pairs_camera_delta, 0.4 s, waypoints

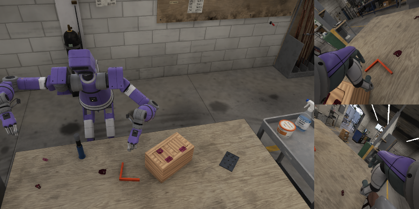R -786 173 1347, 16 91 39, 52 26 -81, 30, tips 16 16 107, 16 78 108, 6 43 75, -10 40 66. L -160 271 1524, -8 75 66, 24 -62 74, 30, tips 16 -16 107, 16 -78 107, 6 -43 74, -10 -40 66. Base. Camera 1386, 3 -76 -64

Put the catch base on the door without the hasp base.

R: position x=+1 y=+0 z=+0 grip=+1 thumb thumb_x=+0 thumb_y=+0 thumb_z=+0 index index_x=+0 index_y=+0 index_z=+0 middle middle_x=+0 middle_y=+0 middle_z=+0 ring ring_x=+0 ring_y=+0 ring_z=+0 | L: position x=+0 y=+0 z=+0 grip=+1 thumb thumb_x=+0 thumb_y=+0 thumb_z=+0 index index_x=+0 index_y=+0 index_z=+0 middle middle_x=+0 middle_y=+0 middle_z=+0 ring ring_x=+0 ring_y=-1 ring_z=+0 | base forward=+15 left=-54 turn_left=+1.7
